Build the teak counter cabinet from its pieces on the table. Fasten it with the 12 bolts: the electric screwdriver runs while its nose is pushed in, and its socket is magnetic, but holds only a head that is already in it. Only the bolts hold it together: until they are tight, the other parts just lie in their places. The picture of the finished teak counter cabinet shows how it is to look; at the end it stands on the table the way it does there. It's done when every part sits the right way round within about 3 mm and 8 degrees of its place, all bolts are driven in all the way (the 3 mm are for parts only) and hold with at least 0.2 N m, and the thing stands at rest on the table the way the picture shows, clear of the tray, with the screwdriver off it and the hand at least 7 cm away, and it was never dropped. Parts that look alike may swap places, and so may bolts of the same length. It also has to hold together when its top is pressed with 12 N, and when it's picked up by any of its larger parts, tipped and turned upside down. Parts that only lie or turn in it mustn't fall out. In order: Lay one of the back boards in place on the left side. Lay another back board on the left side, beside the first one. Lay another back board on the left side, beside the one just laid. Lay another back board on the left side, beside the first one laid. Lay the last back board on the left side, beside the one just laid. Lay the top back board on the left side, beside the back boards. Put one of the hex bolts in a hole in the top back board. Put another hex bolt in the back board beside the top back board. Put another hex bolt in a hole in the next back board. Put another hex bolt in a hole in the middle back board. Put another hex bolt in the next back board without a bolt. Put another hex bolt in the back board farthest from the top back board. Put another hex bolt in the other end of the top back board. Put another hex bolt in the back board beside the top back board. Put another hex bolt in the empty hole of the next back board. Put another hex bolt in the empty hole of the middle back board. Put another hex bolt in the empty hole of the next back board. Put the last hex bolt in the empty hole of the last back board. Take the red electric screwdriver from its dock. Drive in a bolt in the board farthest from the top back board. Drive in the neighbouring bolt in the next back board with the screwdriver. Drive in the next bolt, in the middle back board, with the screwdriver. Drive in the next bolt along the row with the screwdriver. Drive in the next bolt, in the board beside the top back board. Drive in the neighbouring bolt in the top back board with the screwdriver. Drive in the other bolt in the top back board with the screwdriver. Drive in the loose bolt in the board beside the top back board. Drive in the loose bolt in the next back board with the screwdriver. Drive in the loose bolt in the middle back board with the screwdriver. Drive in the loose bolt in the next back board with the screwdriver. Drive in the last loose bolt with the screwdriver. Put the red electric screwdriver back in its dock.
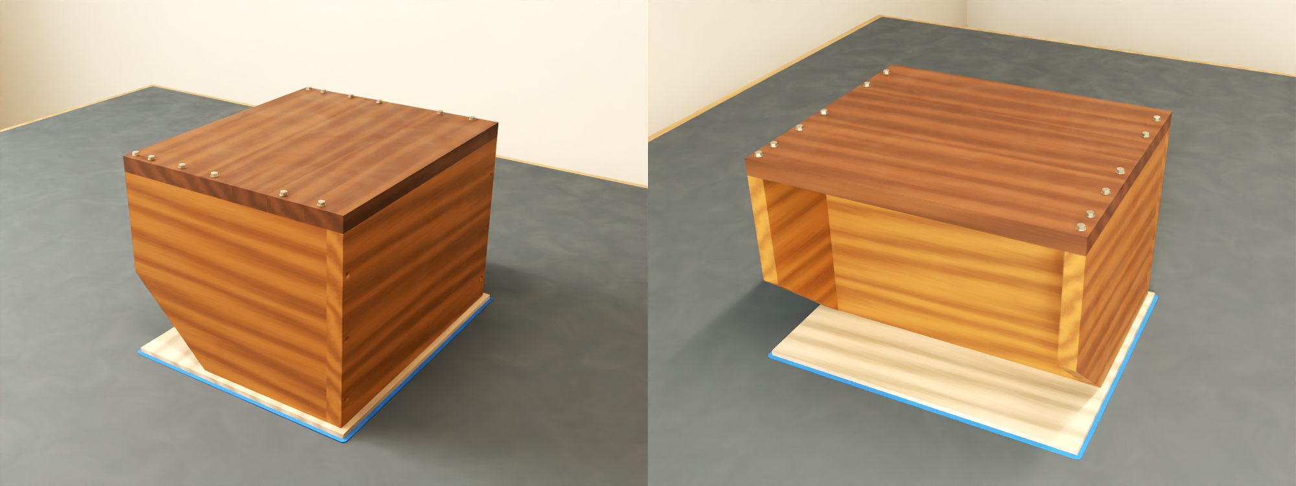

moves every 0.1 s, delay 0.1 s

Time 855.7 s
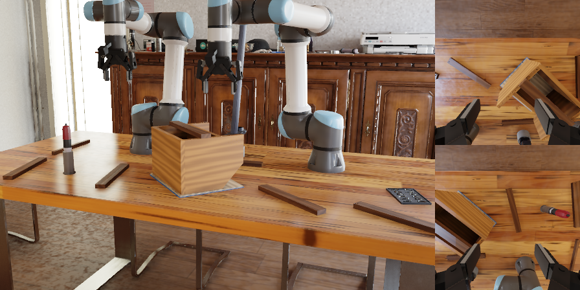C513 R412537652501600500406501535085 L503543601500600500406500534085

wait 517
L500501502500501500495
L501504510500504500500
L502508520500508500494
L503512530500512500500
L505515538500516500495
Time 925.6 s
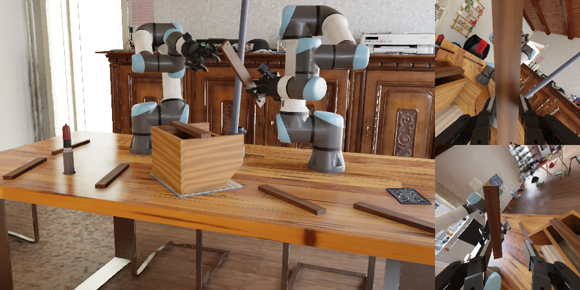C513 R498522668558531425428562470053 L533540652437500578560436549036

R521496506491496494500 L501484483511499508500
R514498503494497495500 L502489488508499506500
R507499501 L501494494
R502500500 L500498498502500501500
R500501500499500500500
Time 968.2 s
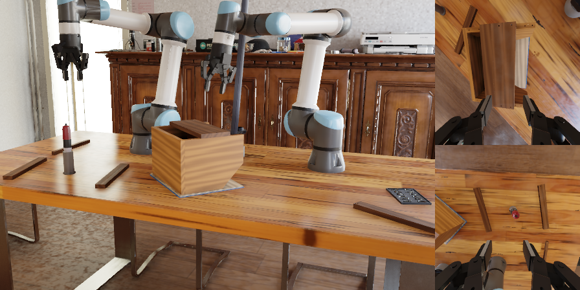C513 R366536669500600500405500530052 L499544649483598491587519545052

hold
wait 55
L501500499
L507502494
L514505488500499499500
L523508481501498499500
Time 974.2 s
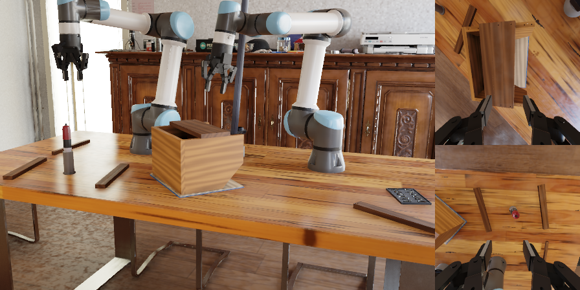C513 R366536668500600500405500530052 L500545648483598491587519545052

L532511476501498498500
L536512472501498498500
L538514470501498498500
L539514470501498498500
L540514471501498498500
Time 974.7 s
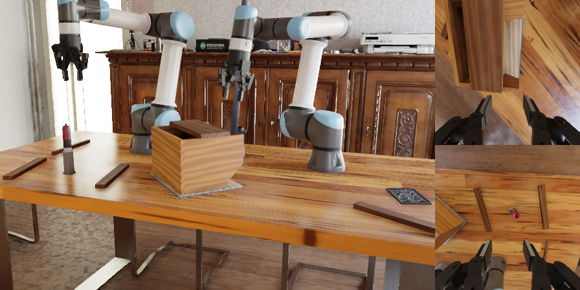C513 R366536669500600499405500530052 L517551634486599493586516549052

L539514470500498497500
L539513469500498497500
L540513468501498498500
L541514468501498498500
L541515468501498497500
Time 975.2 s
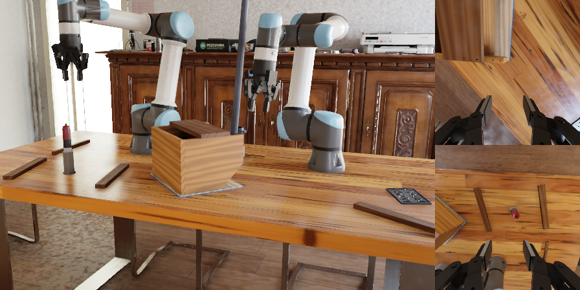C513 R366536669500600499405500530052 L538558617489599494585513552052

L540514469500498497500
L540514469500498498500
L540514469500498498500
L540514469501498498500
L541514469501498498500
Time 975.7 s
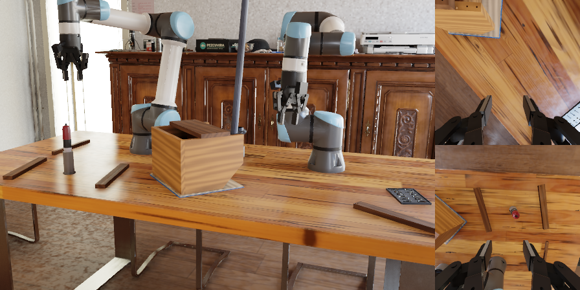C513 R366536669500600499405500530052 L560566601492600496583509555052

L541514470500498497500
L541514470500498497500
L541514470
L541513470500498498500
L542513470500498498500
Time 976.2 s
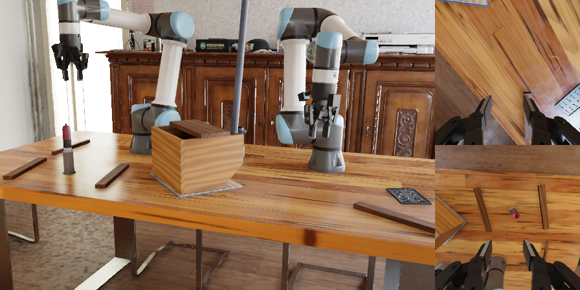C513 R366536669500600499405500530052 L582574584495600498582506558052

L541513471501498498500
L541513471
L541513472500499498500
L542515471500498498500
L541516471
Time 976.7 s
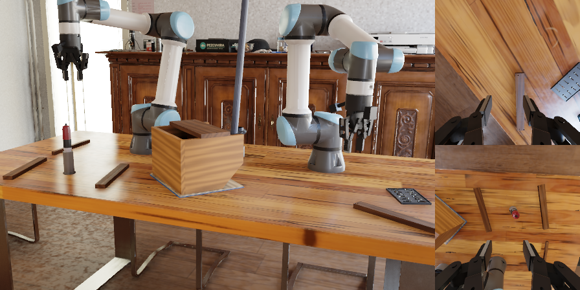C513 R366536669500600499405500530052 L605580569497600499580503560052

L540514471500498498500
L540512471
L538512472500499499500
L534512476500499499500
L526509482
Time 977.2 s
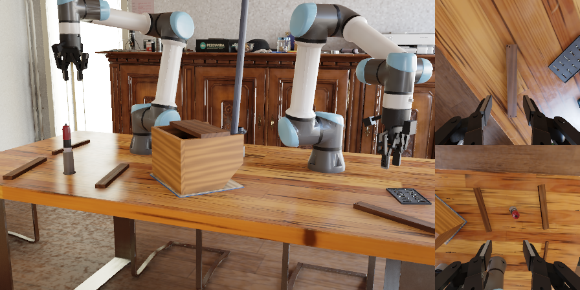C513 R366536669500600499405500530052 L627588553499600500578501563052

L517506488499499499500
L508502494
L503501498
hold
hold
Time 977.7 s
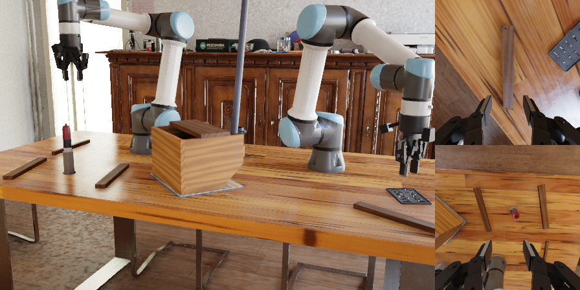C513 R366536668500600500405500530052 L635591547499600500577500563052

hold
hold
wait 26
L501505499
L503512497500500500503
L505522494500500500503
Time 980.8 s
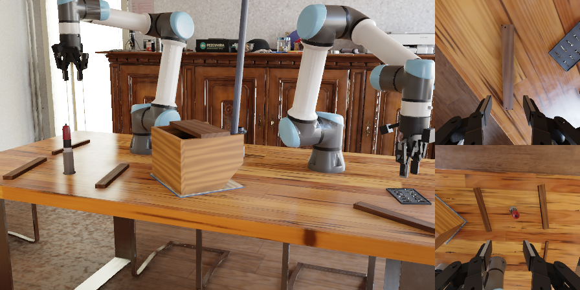C513 R366536669500600500405500530052 L636592547500600500577500563052

L507530491
L508537489500499500496
L509541488
L509539490
L507534493
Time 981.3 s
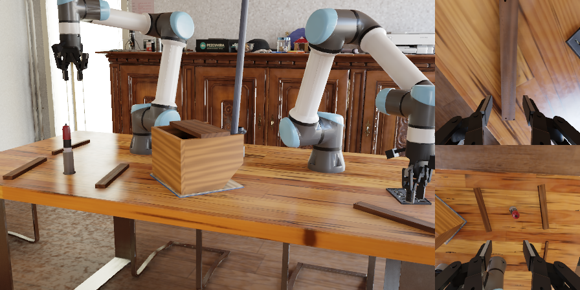C513 R366536669500600499405500530052 L640611541500600500577500564051

L504524496
L502518499
L501514500
L500513501
L500509501
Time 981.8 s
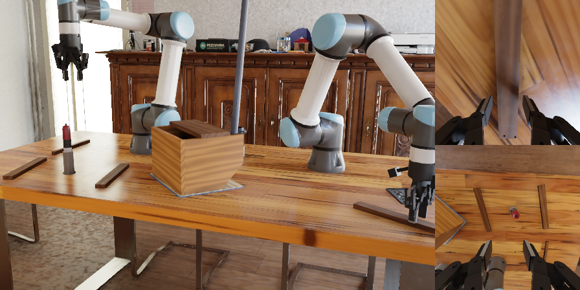C513 R366536669500600499405500530052 L641622540500600500577500564051

L500505500
hold
L500501500
hold
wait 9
L500500500500500500479
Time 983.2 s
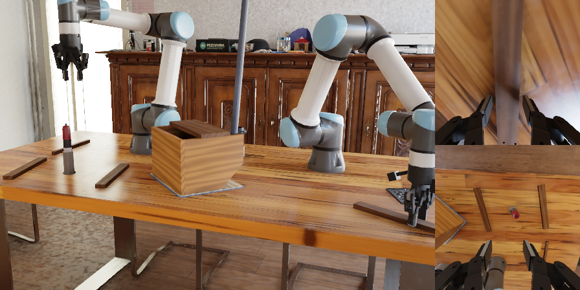C513 R366536669500600500405500530052 L641624540500600500577500564051

hold
hold
hold
hold
L500500500500500500492
hold
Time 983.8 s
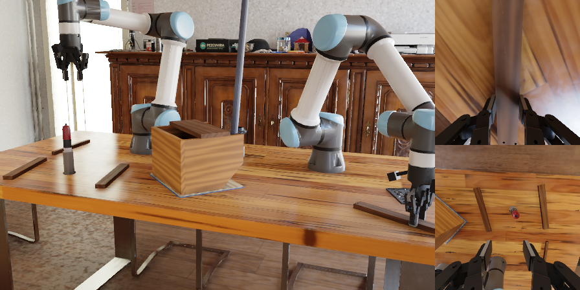C513 R366536669500600500405500530052 L641624540500600500577500564036

hold
hold
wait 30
L500500500501500500500
hold
hold
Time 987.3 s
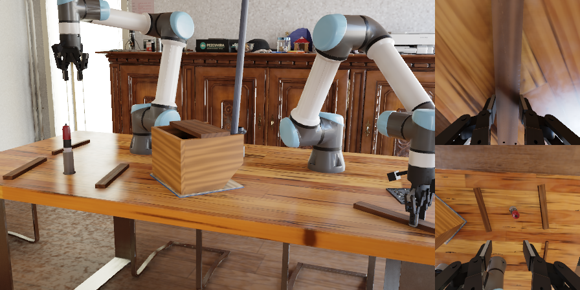C513 R366536669500600500405500530052 L641624540500600500577500564036

hold
L500499500
L500491500
L500481500
L500472500
R502500500 L500467501
R509499499498497502500 L494460505503499499500
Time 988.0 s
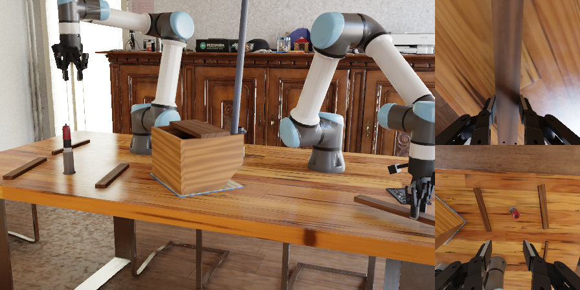C513 R366536668500600500405500530052 L641617540500600500577500564036

R517497497496493505500 L486457510506497498500
R526495494494490508500 L478458515510495496500
R532495493493488509500 L473465519513494496500
R536494493492487509500 L471470521514494496500
R537494493491487510500 L471472521515494496500
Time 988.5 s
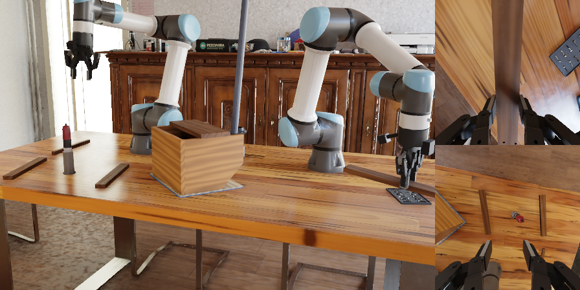C513 R376535666490599491402492517052 L633596547505599512572488568036

R537494493491486510500 L470475522515494496500
R538494493491486509500 L470476522515494496500
R538494494491487509500 L471479523514494496500
R538495494491487509500 L471480523515494496500
R539495494491486509500 L470479523515494496500
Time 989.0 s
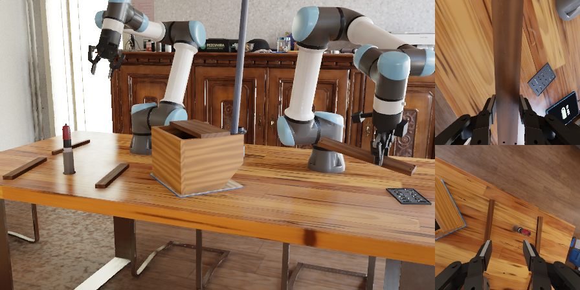C513 R396532663477593472403475495052 L617583559510593537563466570036

R539495494491486509500 L470479522515494496500
R539494494491487509500 L469480521515494496500
R538494494491487509500 L469482521515494496500
R537494494491486509500 L469481522515494496500
R536495494492486509500 L468480522515493496500
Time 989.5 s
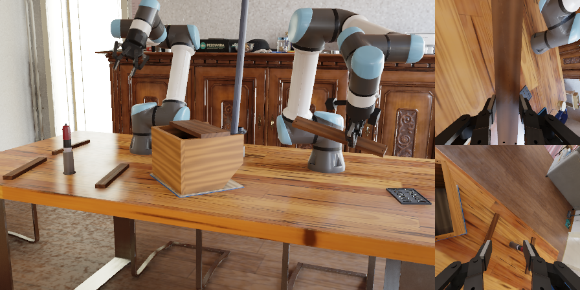C513 R418529659471582451413456477052 L601572571512579560551444565036

R538496494492486509500 L468479522515493495500
R539495495491487508500 L470479522515494496500
R539495496491487509500 L469479522515494496500
R539496495491486509500 L468479522515493495500
R539497495491486509500 L468480522515493495500
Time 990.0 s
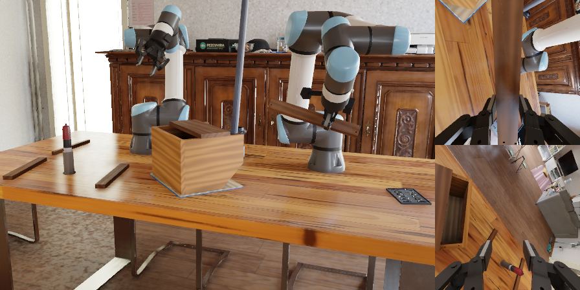C513 R438526656473568432430438465052 L584560583510561578539425553036

R539496495491487509500 L468481521516493496500
R540496496491487509500 L468479521516493496500
R541496497491486509500 L468479521515493495500
R542496497491486509500 L467478521515494495500
R542496496491486509500 L466478521516494495500
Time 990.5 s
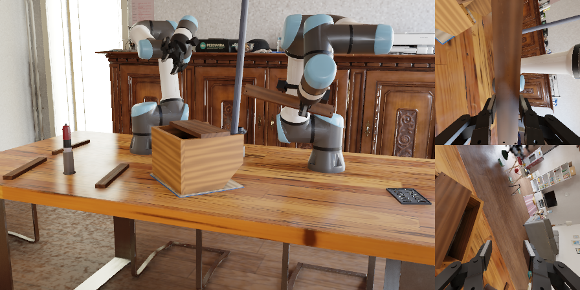C513 R460523654481552417452421462052 L567549595505538592526410536036

R542495495491487509500 L467478520516493495500
R542494496491487510500 L467477521515493495500
R541494496491487510500 L468479520515493495500
R541495496490486509500 L468480520516493495500
R541496497490486509500 L468481519516493495500
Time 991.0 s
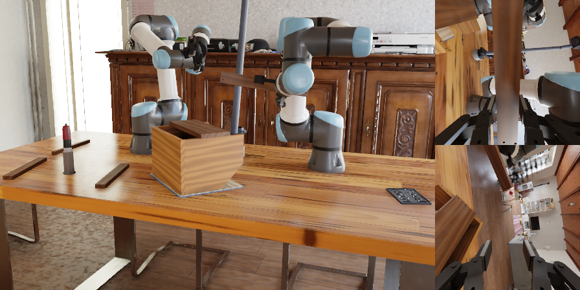C513 R483520653495536407476409466052 L550536606497513599514402513036

R540496498491487510500 L468480518515494495500
R538496498491488509500 L470481516513494495500
R535496498492489508500 L473483515512494495500
R527497498494491506500 L480488511510495496500
R516498498495494503500 L488493506507497498500
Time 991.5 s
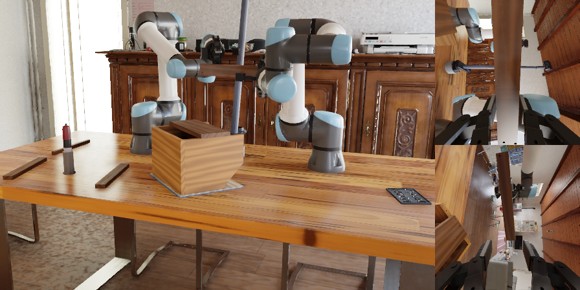C513 R504518652512521403499402479052 L534526616487489598504401489036

R508500499497497502500 L494497502
L498499501
hold
hold
hold
hold
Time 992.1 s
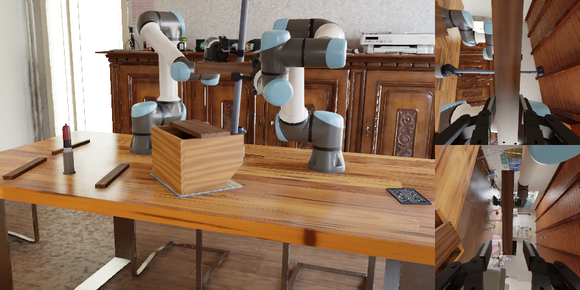C513 R509517652517517403503401483052 L530524618484483597503401483036

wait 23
R502501493
R505503483500500500503
R510505471
R514506461500500500497
R514507458
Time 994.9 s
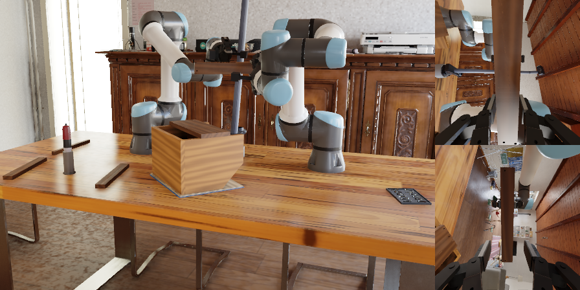C513 R512519643516518403503402483055 L530524618484483597503401483036

R512508461
R508507469
R504505478
R502503484
R502503486
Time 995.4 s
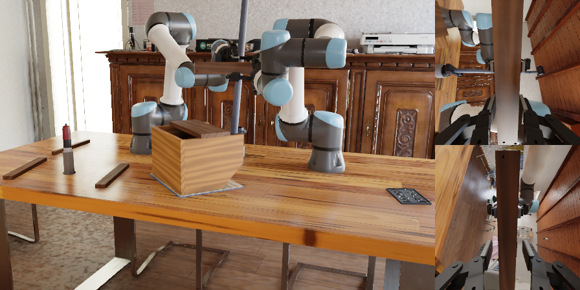C513 R516523624516518403503402482050 L530524618484483597503401483036

R502501491
R502502495
R501500498
hold
hold
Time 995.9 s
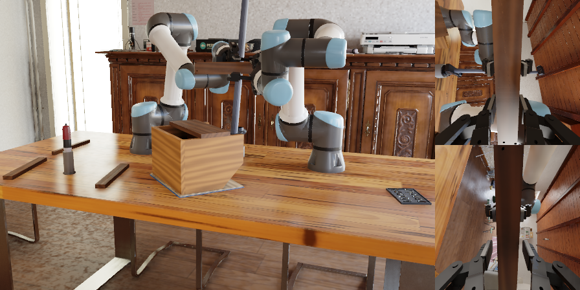C513 R517523622517518403503402483050 L530524618484483597503401483036

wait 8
R500500500500500500480
hold
hold
hold
hold
R500500500500500500493
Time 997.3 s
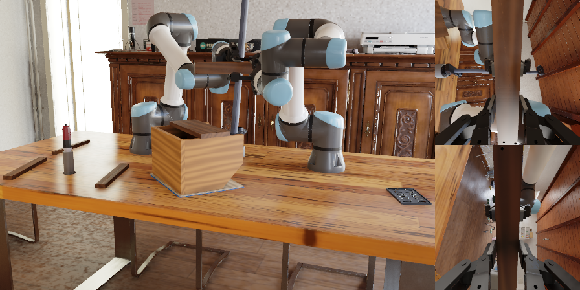C513 R517523622517517403503402483036 L530524618484483597503401483036

hold
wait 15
L500500500500500500515
L500500500500500500513
hold
hold
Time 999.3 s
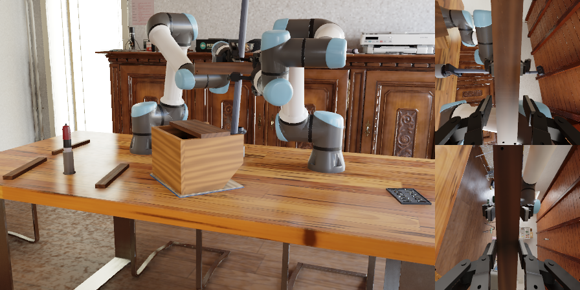C513 R517523622517517403503402483036 L530524618484483597502401483047

L500500499
L501501491
L503503482
L505505475
R499501500500501499500 L506506472500499500500
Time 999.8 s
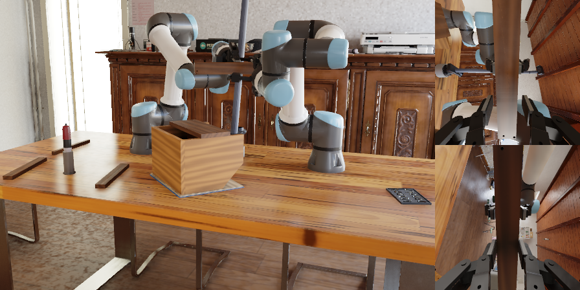C513 R517523622517517403503402483036 L531525612484483597503401484049

R496504503504504498500 L512509473496497497500
R494507506508507496500 L518512479491496493500
R493508509511509495500 L521512485487495492500
R493509510512510494500 L521512490485494491500
R494508512513510494500 L521511494484494490500
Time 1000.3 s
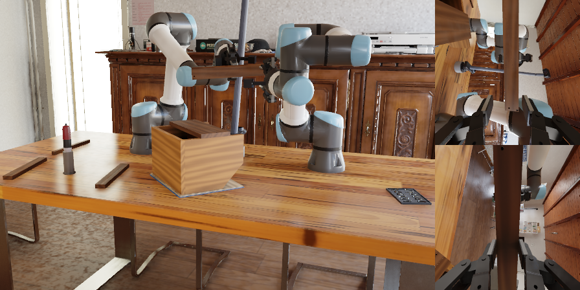C513 R515526624509526404496404473036 L538530601478496597495400495049

R494509512513510494500 L520512494484494490500
R494509513513510494500 L521511494484494490500
R494509512512510495500 L520511494484494490500
R494509512512510495500 L520511495483495490500
R494509513512510494500 L521510495483495490500
